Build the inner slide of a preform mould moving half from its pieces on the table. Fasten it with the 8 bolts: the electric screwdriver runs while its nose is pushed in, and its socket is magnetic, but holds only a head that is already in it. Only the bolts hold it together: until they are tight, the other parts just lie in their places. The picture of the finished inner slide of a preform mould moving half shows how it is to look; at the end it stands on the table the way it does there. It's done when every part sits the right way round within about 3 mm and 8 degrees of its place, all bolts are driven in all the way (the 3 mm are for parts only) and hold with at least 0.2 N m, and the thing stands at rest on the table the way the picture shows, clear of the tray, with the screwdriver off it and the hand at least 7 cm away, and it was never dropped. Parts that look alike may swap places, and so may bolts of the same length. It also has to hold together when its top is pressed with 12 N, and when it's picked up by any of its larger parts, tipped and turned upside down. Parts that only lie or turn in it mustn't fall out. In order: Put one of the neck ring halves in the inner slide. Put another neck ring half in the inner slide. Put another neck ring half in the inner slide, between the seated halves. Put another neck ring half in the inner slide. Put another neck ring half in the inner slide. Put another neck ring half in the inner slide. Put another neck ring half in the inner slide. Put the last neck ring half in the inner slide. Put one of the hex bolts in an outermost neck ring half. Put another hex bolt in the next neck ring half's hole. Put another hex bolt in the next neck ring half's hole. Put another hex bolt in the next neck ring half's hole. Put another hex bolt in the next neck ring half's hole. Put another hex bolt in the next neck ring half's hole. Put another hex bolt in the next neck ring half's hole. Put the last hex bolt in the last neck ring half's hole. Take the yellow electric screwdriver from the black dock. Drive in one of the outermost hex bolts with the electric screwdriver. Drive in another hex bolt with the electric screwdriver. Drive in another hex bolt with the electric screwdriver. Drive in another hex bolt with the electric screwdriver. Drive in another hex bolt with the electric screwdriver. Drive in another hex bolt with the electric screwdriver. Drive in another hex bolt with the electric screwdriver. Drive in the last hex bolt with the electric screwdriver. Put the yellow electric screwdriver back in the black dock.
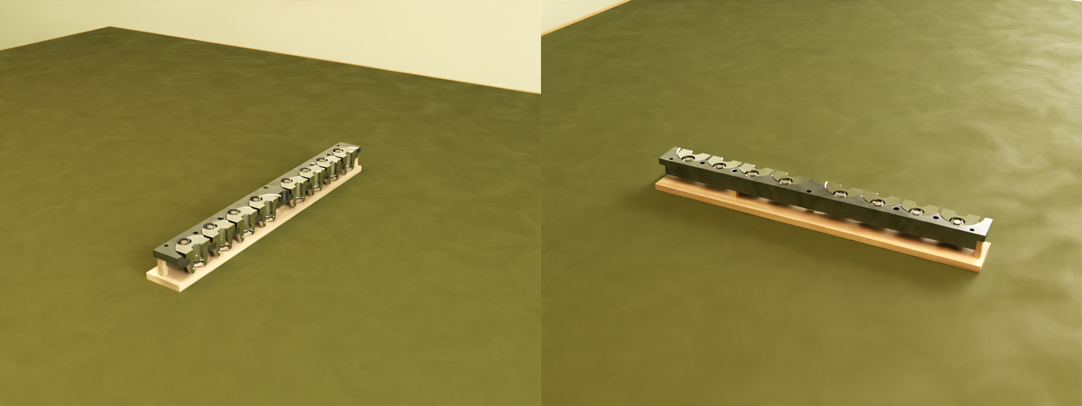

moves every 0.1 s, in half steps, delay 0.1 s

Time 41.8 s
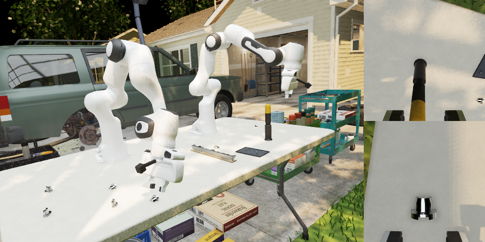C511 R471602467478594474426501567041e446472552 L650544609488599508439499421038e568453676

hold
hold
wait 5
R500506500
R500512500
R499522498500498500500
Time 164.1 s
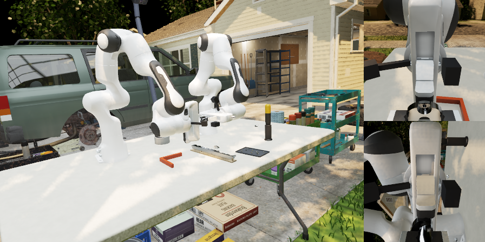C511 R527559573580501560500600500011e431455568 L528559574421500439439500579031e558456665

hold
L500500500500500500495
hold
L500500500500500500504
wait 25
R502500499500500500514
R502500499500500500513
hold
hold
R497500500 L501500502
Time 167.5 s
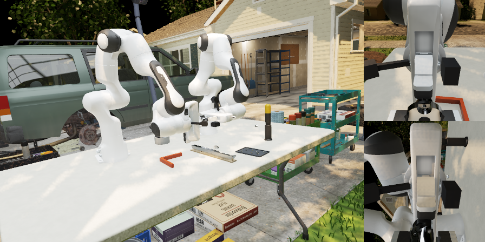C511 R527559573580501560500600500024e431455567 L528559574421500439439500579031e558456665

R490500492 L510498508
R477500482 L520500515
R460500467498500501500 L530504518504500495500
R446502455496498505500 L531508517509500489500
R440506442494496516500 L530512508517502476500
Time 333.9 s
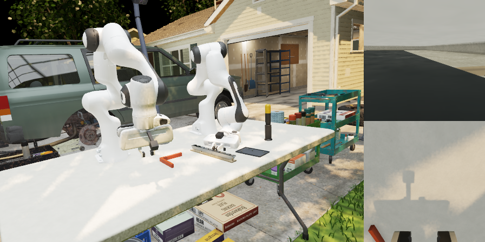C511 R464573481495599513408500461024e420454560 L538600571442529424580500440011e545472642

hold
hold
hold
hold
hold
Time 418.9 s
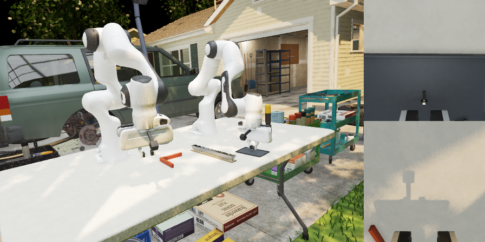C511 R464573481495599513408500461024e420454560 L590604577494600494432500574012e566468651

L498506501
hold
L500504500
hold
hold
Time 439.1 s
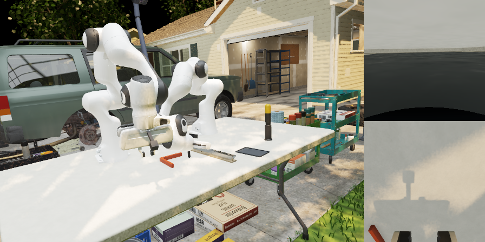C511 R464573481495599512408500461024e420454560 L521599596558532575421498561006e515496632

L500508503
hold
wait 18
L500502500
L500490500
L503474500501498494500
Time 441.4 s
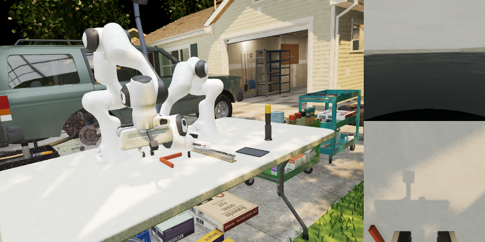C511 R464573481495599513408500461024e420454560 L521599596557532575421498561006e515496632

L513454498496498501500
L529444492488500511500
L550448487476502522500
L569460483467502530500
L584472477464502535500
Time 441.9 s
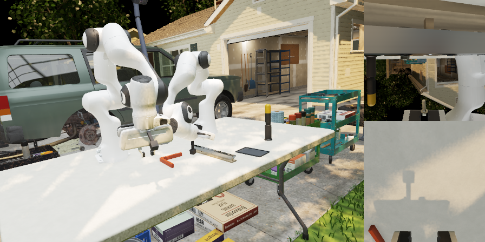C511 R464573481495599513408500461024e420454560 L529588595554546571421497562006e520483637

L592482474460502538500
L596490474460504538500
L601496473461504535500
L601504473463504534500
L603508472463504534500
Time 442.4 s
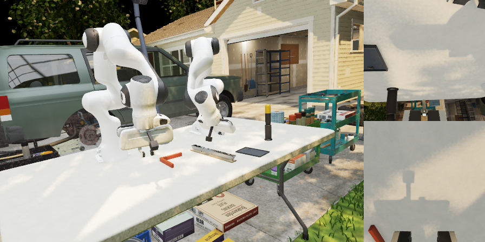C511 R464573481495599513408500461024e420454560 L554585588535580548425494566006e537463651

L603514472461506535500
L603520472460506533500e548490515
L594530473458504534500
L585536475458504534500
L573540478462504529500
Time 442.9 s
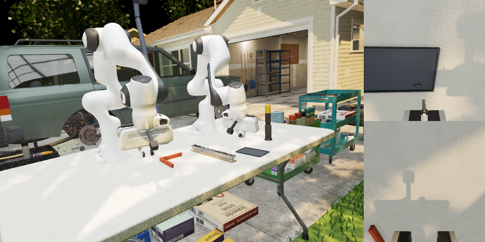C511 R464573481495599512408500461024e420454560 L579590581509598515430495571006e550459657

L553544482469504522500
L534550489479502515500
L521552495487500509500
L508542497493500505500
L502528499497500502500
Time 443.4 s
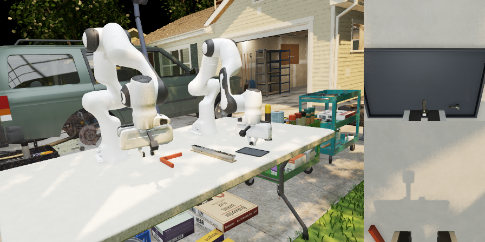C511 R464573481495599512408500461024e420454560 L590602578494600495433500574006e564465652

L499514498
hold
hold
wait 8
L500504500
L500510500
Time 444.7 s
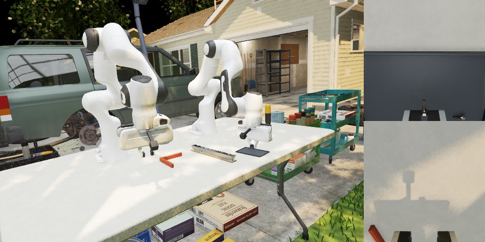C511 R464573481495599513408500461024e420454560 L590604577493600494433500574006e566468651

L499518498
L499520498
L500516500
L502508499
L502506499
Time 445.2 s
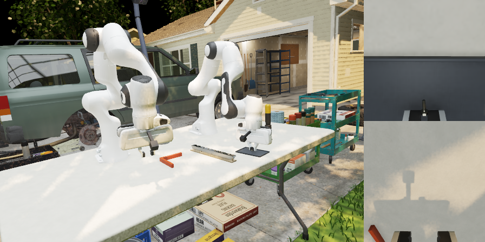C511 R464573481495599512408500461024e420454560 L590608577493600494433500574006e567470648

L500506500
hold
L500500500500500500505
hold
hold
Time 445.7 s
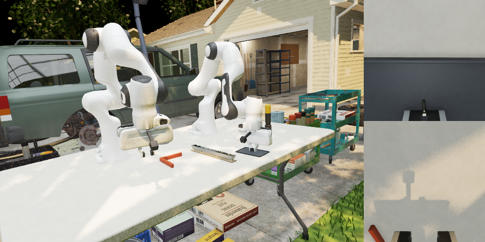C511 R464573481495599513408500461024e420454560 L590609577493600494433500574006e567471648

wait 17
L500496500
L500484500
L500470500
L500456500
L500462500
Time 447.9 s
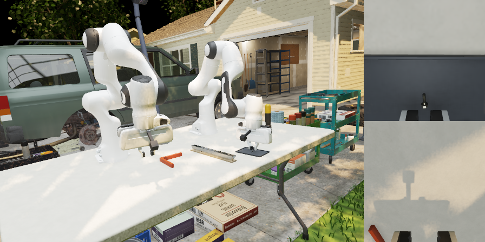C511 R464573481495599513408500461024e420454560 L590606577493600494433500574011e566469650

L500488500
L498512501
hold
hold
hold
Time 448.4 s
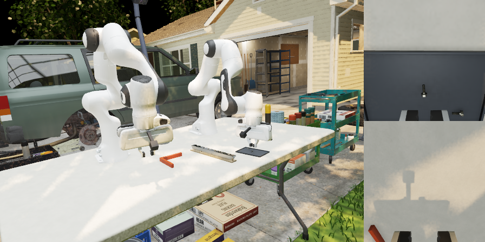C511 R464573481495599513408500461024e420454560 L590603577493600494433500574011e565467651

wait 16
L500504500
L500512500
L500520500
L500526500
L500524500
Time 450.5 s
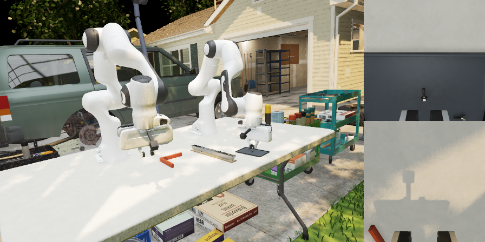C511 R464573481495599512408500461024e420454560 L590605577493600494433500574011e566468650

L500516500
L500508500
L500508500
hold
L500500500
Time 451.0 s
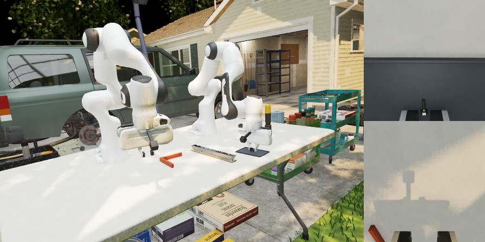C511 R464573481495599512408500461024e420454560 L590609577493600494433500574011e567471648

hold
hold
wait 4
L500500500500500500497
hold
L500500500500500500497
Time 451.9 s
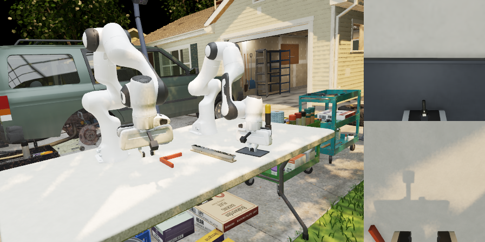C511 R464573481495599513408500461024e420454560 L590609577493600494433500574007e567471648

hold
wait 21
L500490500
L500476500
L493456500502500496500
L481440504510498493500
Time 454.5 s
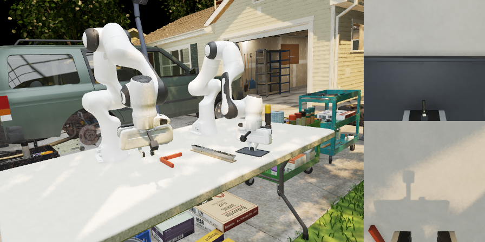C511 R464573481495599513408500461024e420454560 L590607577493600494433500574006e567469649

L457434505521496485500
L435438512533496474500
L414446517541496468500
L406452519542494466500
L402464520541494464500
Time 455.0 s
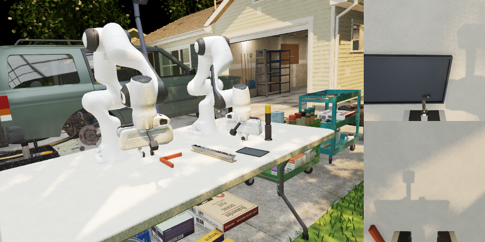C511 R464573481495599513408500461024e420454560 L577592579509598515430496571006e551461655

L398470518539494465500
L396478519539494465500
L393482519539496465500e434532466
L392488520539498465500
L393494519539496465500
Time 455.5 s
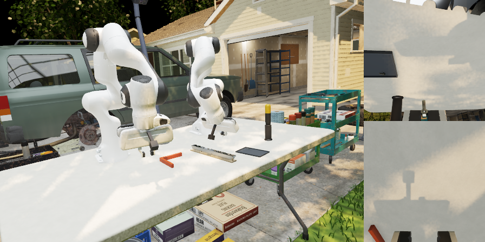C511 R464573481495599513408500461024e420454560 L551584585535581547424494565006e536463651

L393502519541496464500
L396510519543496460500
L408520518540498462500
L427530515534498469500
L451540510527498476500
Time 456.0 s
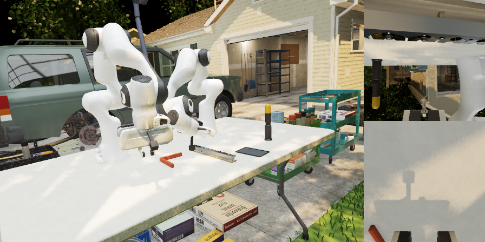C511 R464573481495599512408500461024e420454560 L524585589553547571421498561006e518483638

L466550507517500483500
L481546504510500490500
L491536501
L500520500
L501508502
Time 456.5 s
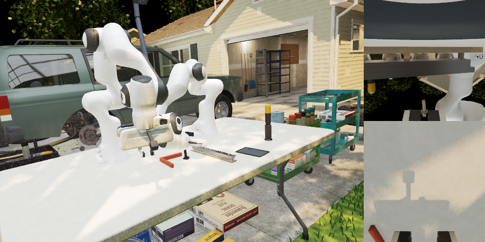C511 R464573481495599512408500461024e420454560 L516595590558529576421500561006e511501632

hold
hold
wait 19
L501500502
L506502505
L512502514
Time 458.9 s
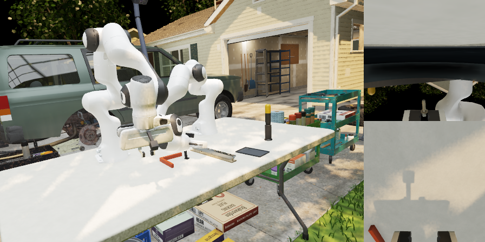C511 R464573481495599513408500461024e420454560 L516596591558529576420499561006e512502632

L519500523
L520502525
L517510520
L509514513
L503512505
